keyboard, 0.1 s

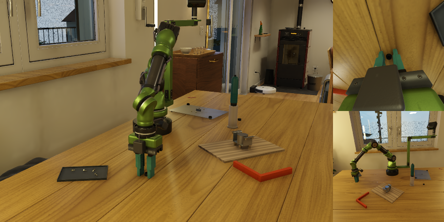R -62 470 1026, 0 100 0, -89 0 45, 26. Camera 1244, 0 26 97, 100 -1 0

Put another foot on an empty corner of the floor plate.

> x26
